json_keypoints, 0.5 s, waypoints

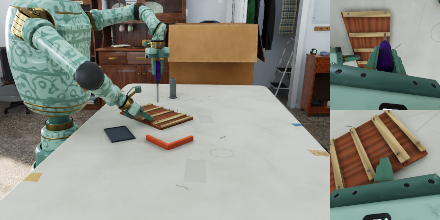R 446 -11 24, 69 41 -60, 51 -86 0, 0. L 451 190 198, -1 0 -100, 81 58 -1, 27. Base. Camera 684 -1241 458, -13 94 -30, 99 13 -1
{"right": {"points": [363.0, -59.5, 96.7, 440.6, -2.3, 24.5, 450.7, -19.5, 24.5]}, "left": {"points": [451.6, 189.8, 318.2, 469.8, 203.4, 198.0, 431.3, 175.8, 198.4]}, "base": [0.0, 0.0, 0.000]}

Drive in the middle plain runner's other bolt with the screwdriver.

{"right": {"points": [362.3, -60.1, 91.0, 439.1, -3.8, 17.3, 449.2, -21.1, 17.3]}, "left": {"points": [457.5, 185.0, 318.6, 465.7, 190.6, 198.6, 449.4, 179.1, 198.6]}, "base": [0.0, -0.5, 0.000]}
